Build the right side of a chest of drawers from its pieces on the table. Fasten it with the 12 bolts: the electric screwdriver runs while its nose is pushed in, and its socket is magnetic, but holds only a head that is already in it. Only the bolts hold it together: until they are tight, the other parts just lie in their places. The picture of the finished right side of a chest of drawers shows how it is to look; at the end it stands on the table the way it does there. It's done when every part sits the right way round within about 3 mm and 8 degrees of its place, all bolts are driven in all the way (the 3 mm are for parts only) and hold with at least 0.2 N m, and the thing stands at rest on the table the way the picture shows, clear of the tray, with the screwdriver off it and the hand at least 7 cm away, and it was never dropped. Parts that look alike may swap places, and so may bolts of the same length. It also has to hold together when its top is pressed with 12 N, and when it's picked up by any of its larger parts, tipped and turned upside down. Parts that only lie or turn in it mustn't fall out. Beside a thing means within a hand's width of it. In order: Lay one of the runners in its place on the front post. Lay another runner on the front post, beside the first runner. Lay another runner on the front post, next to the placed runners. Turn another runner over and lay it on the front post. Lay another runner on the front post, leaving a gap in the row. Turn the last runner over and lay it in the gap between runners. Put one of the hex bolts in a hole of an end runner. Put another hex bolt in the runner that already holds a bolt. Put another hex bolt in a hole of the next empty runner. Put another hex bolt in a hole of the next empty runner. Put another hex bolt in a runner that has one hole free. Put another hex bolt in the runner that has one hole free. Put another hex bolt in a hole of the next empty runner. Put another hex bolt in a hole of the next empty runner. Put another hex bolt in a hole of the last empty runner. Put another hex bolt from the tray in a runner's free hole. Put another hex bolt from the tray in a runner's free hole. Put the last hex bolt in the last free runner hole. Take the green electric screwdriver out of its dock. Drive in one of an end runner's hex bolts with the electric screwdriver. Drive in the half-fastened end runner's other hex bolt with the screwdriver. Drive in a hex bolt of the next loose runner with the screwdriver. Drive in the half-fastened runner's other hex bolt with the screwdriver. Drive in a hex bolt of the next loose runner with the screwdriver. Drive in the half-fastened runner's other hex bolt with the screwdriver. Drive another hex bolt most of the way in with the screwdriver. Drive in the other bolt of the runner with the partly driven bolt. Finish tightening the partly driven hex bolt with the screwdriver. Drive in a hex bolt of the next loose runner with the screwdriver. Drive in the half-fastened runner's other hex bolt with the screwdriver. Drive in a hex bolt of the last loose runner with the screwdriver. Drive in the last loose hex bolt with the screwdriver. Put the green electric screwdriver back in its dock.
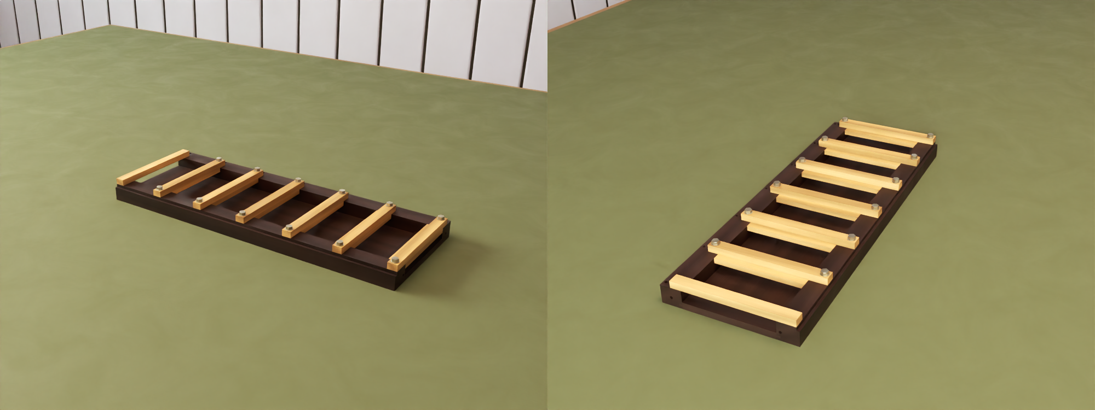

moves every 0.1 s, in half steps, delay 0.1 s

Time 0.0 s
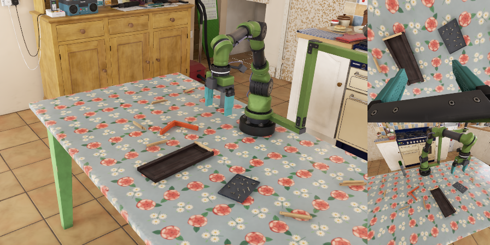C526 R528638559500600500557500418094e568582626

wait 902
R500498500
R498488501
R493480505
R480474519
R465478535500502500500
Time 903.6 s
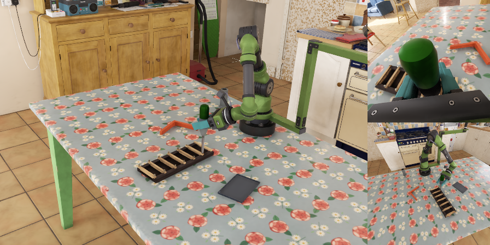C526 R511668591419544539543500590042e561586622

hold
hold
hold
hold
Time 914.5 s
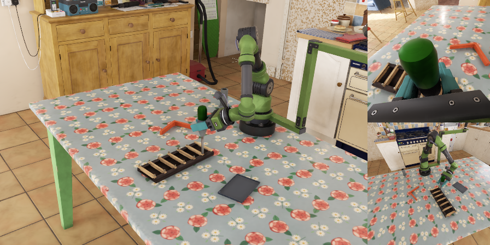C526 R509669589422546541543492590042e560587621

R475508478518500477500
R474510479520500476500
R473512477520498476500
R476512480519498479500
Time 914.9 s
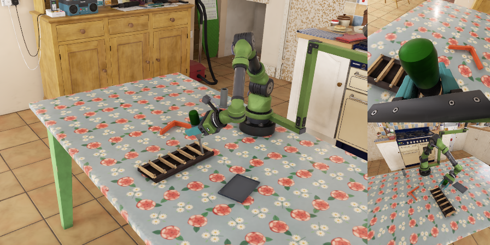C526 R503671585431553550540470587042e556592617

R479510481518498481500
R484506487514498487500
R490502491509500492500
R496492495503500497500
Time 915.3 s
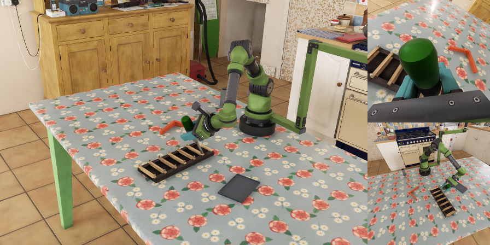C526 R499673582438555556534455582042e553598612

R499478498495500504500
R505464502486500517500
R509458505477500527500
R511462506469500535500e519464535
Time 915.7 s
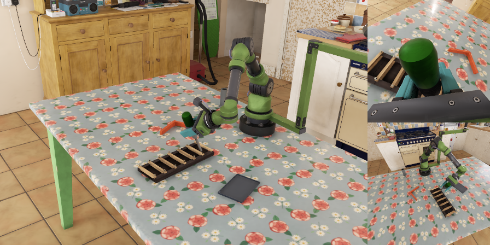C526 R499669581435554554536460584042e555596613

R513472510466500536500
R513484510469500535500
R512494508475500528500
R510504504482500519500
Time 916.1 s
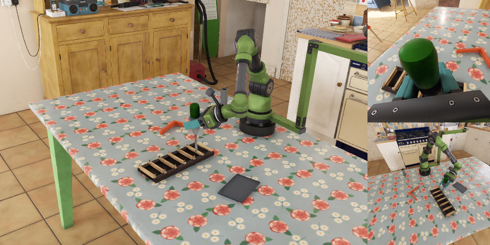C526 R502663583421546540543494590042e559589620

R508508503489500511500
R503508503494500507500
R501506502497502503500
hold
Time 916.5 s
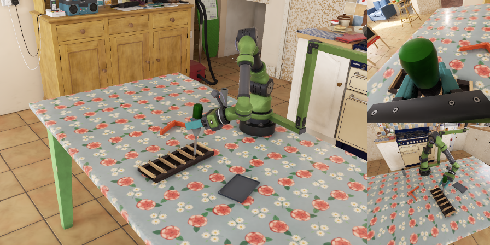C526 R503665584417542537543505590042e560588620

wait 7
R502500499
hold
hold
hold
hold
R500498500498500501500
hold
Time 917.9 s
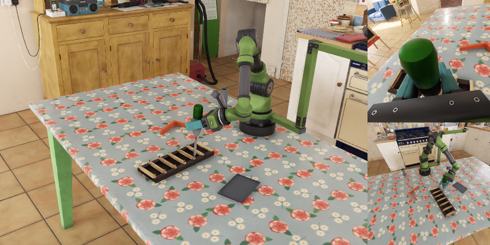C526 R504665584417542537543505590042e560589619

hold
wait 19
R500502500
R500506500
R498508501
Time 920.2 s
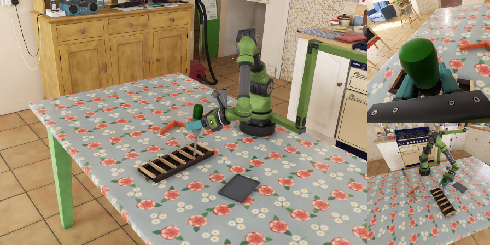C526 R504665584417542537543506590042e560589620

R498506501
R500504500
hold
hold
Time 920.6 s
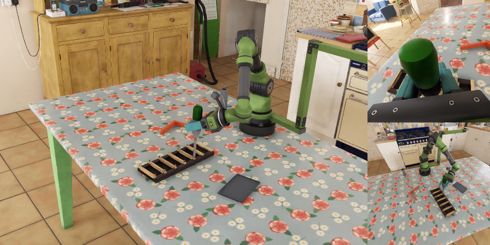C526 R503666584417542537543506590042e559589619

hold
hold
hold
hold
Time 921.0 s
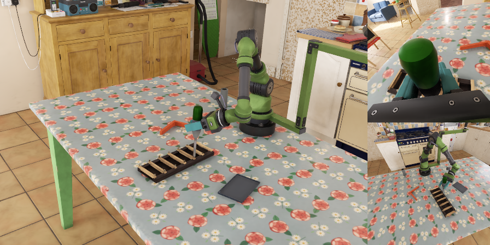C526 R503666584417542537543506590042e560589619

hold
hold
hold
hold
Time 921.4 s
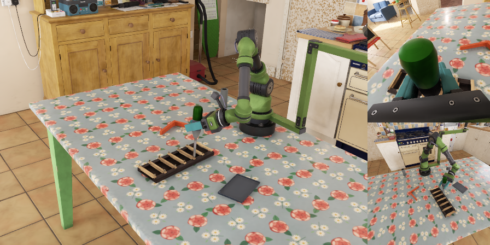C526 R503666584417542537543506590042e559589619

hold
hold
hold
hold
hold
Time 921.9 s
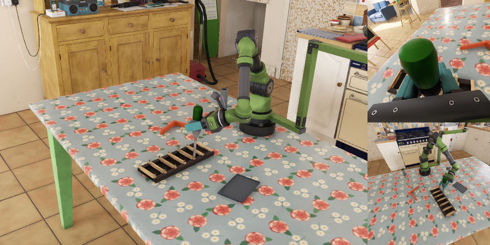C526 R503666584417542537543506590042e559589619

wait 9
R501500502
R502496504
hold
hold
R501500497
R502502499
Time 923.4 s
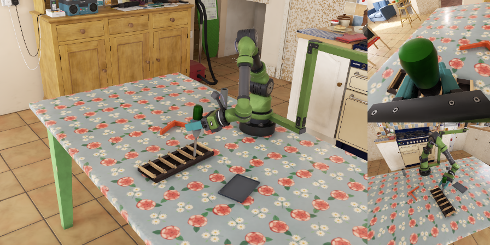C526 R504666585417542537543505590042e560589619

R500502500
hold
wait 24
R499500498
hold
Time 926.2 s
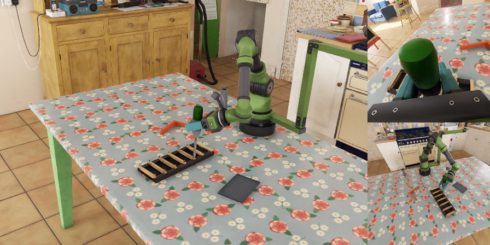C526 R504666585417542537543506590042e560589619

R497502499
R497506499
R500508500
R500506500
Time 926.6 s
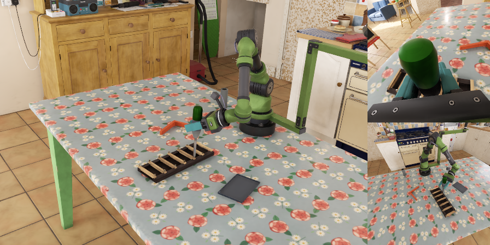C526 R503667584417542537543505590042e559589619

hold
hold
R500504500
R500506500
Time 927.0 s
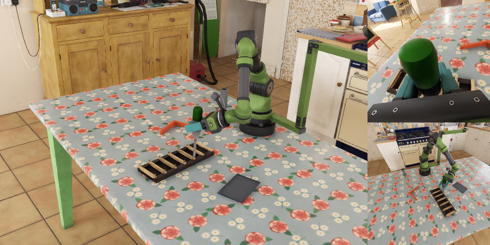C526 R503667584417542537543506590042e559590619

R500508500
hold
R500506500
hold
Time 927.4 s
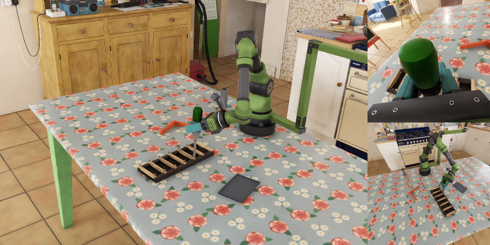C526 R503668584417542537543506590042e559590618

R500506500
hold
hold
hold
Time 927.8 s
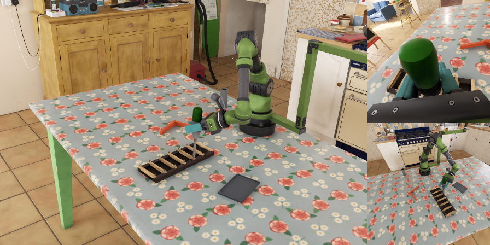C526 R503668584417542537543506590042e559590618

hold
hold
hold
hold
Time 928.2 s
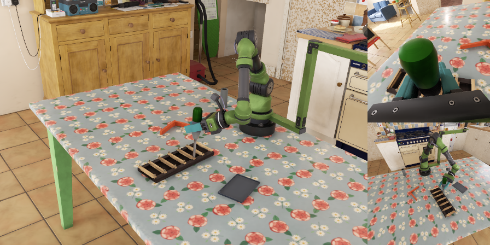C526 R503668584417542537543506590042e559590618

hold
hold
hold
hold
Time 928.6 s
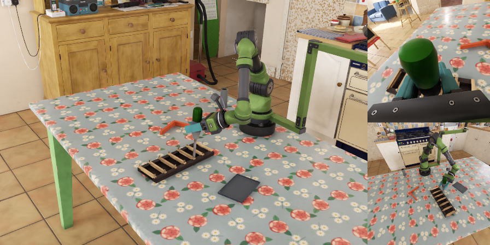C526 R503668584417542537543506590042e559590618

hold
hold
hold
hold
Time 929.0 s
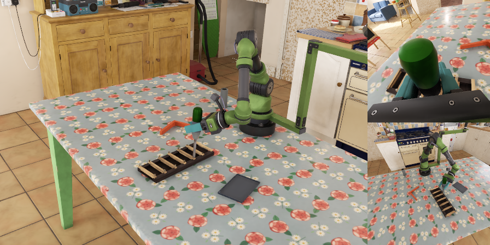C526 R503668584417542537543506590042e559590618

hold
hold
hold
hold
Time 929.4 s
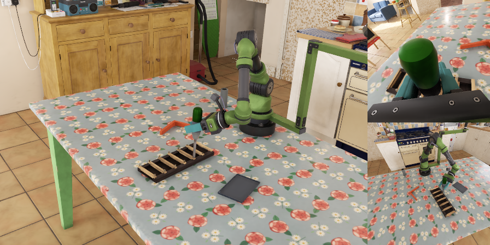C526 R503668584417542537543506590042e559590618

hold
hold
hold
hold
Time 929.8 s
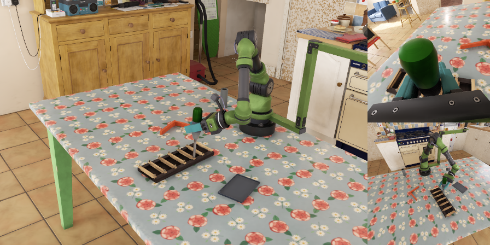C526 R503668584417542537543506590042e559590618

hold
hold
hold
hold
